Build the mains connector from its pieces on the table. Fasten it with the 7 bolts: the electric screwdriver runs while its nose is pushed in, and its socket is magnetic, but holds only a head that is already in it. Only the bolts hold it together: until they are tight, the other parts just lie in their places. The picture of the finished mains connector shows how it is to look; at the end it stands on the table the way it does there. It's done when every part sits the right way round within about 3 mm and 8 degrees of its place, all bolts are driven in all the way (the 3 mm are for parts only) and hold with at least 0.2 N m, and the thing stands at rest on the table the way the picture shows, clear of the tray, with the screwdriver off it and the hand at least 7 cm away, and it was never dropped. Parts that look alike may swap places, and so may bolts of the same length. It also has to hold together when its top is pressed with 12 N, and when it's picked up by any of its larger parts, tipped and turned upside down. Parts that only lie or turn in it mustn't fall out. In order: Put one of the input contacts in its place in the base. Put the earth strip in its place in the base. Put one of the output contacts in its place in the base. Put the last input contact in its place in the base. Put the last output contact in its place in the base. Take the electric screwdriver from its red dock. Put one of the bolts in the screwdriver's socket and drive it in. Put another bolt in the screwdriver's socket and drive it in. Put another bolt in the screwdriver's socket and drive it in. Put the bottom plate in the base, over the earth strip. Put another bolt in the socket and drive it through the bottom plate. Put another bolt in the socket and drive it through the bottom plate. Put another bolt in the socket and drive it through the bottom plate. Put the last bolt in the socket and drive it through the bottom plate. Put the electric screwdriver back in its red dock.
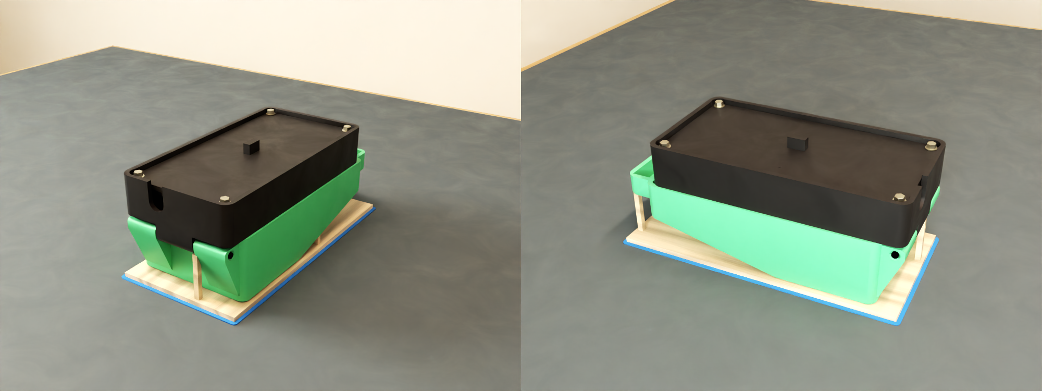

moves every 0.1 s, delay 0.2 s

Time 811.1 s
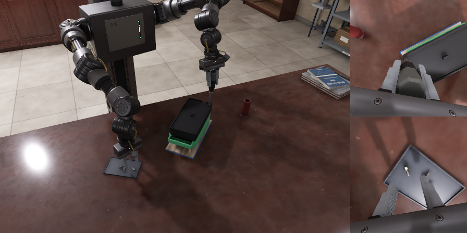C540 R454724435501600500423501436042e417634482 L547673513510597479411499455029e554591585

hold
hold
L501506500
hold
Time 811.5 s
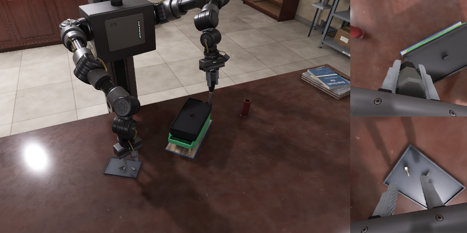C540 R454724435501600500423501436042e417634482 L547673513511597479411500454029e554591585

hold
L500506500
hold
hold
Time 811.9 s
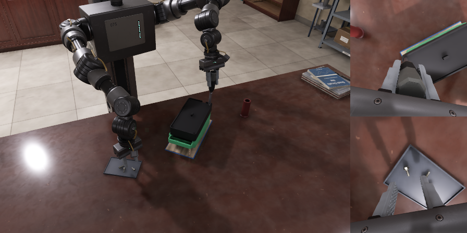C540 R454724435501600500423501436042e417634482 L547673513510597479411499454029e554592585

L501506500
hold
hold
hold
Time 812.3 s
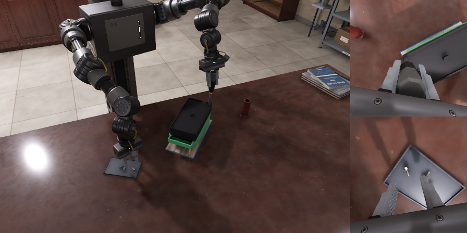C540 R454724435501600500423501436042e417634482 L547674513510597479411499454029e554592585

L500506500
hold
L501506500
L501506500
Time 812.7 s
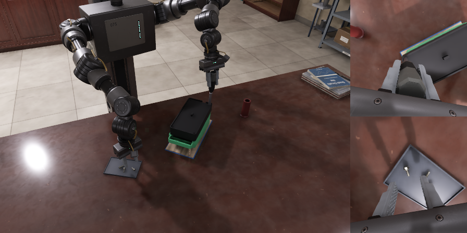C540 R454724435501600500423501436042e417634482 L547674513511597479411500454029e554592585

hold
hold
L500506500
hold
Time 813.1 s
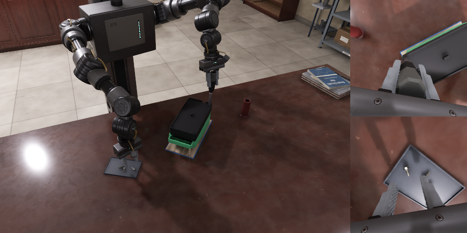C540 R454724435501600500423501436042e417634482 L547674513510597479411499454029e554592585

hold
hold
L501506500
hold
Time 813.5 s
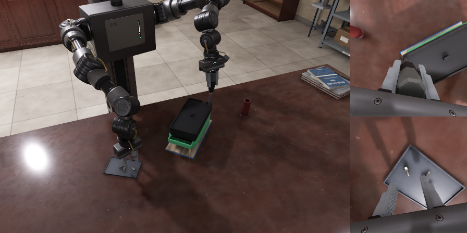C540 R454724435501600500423501436042e417634482 L547674513511597478411500454029e554592585

hold
Le520557494
hold
hold
hold
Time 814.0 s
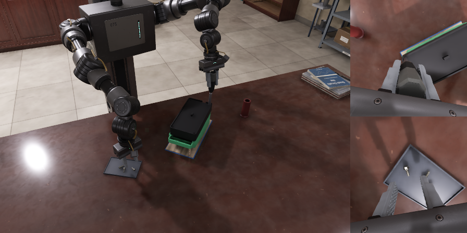C540 R454724436501600500423501436042e417634482 L547674512513597479411502455029e557602583

hold
L500502500
L500497500e498494500
L501493499
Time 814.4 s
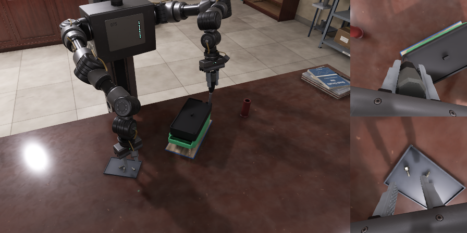C540 R454724436501600500423501436042e417634482 L547674513511597478411499455029e559605584

L501489500e496486502
L500487500
hold
hold
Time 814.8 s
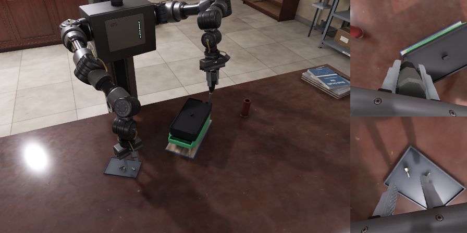C540 R455725435501600501423501436042e417634482 L548671512510597479411499455029e558601584

hold
hold
hold
hold
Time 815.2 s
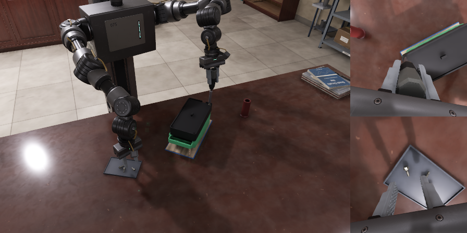C540 R454724435501600501423501436042e417634482 L548670512510597479411499455029e558601584

hold
hold
hold
hold
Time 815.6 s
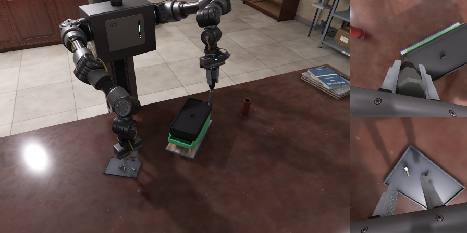C540 R454724435501600501423501436042e417634482 L547670512510597479411499455029e558601584

hold
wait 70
R500500500500500500468
R501501499
R501503498
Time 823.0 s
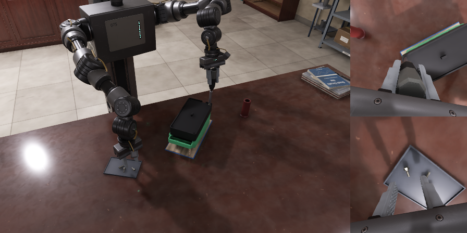C540 R454724435501600501423501436042e417634482 L548670512510597479411499455029e558601584

R502505498
R501505498
R502505498
R501505497
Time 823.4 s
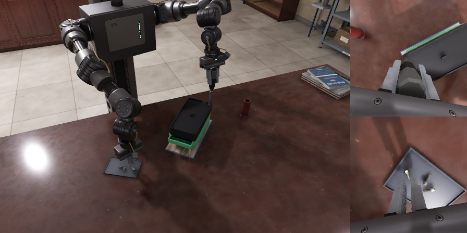C540 R455726434501600501423501436009e419636483 L548670512510597479411499455029e558601584

R501506498
R500506499
R500506501
hold
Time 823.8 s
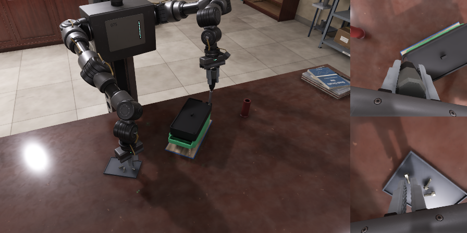C540 R455728434501600501423501436009e422640485 L548670512510597479411499455029e558601584

R500502500
R500501500
R500503501
R499503501
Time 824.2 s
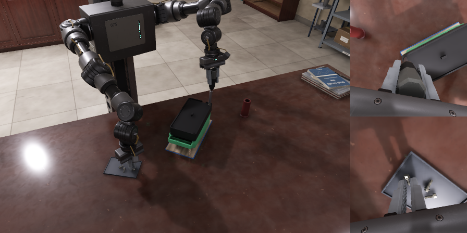C540 R456730434501600501423501436009e422641485 L548670512510597479411499455029e558601584

R499503500
R499503500
R500503501
R499503500
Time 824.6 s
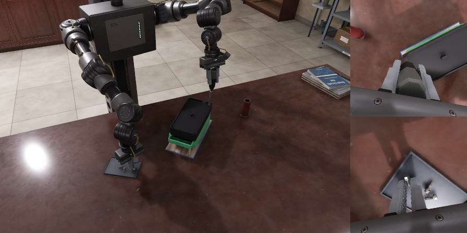C540 R455731434501600501423501436009e422642485 L548670512510597479411499455029e558601584

hold
R500500500
hold
hold
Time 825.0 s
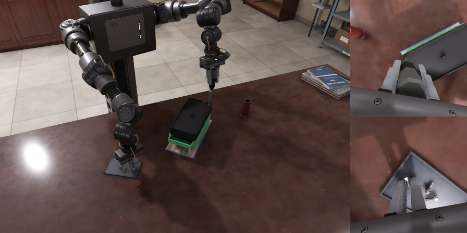C540 R455731434501600501423501436009e422642486 L548670512510597479411499455029e558601584

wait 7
R500500500500500500491
hold
hold
hold
hold
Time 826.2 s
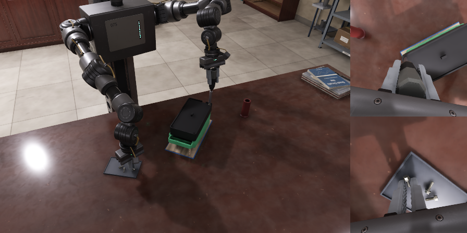C540 R455731434500600501423501436009e422642486 L548670512510597479411499455029e558601584

hold
hold
R499494500
R500487500
